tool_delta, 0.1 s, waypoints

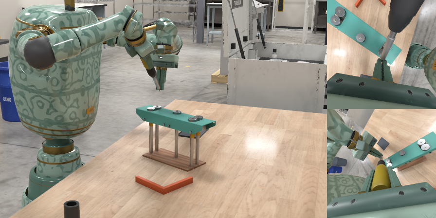R -53 269 1604, 24 71 66, 57 45 -69, 34. L -8 383 1728, -7 98 -20, -94 0 34, 3. Base. Camera 635, 0 26 97, 100 -1 0

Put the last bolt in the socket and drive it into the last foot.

R500499500500500500490 L501500500500500500497 B500501500
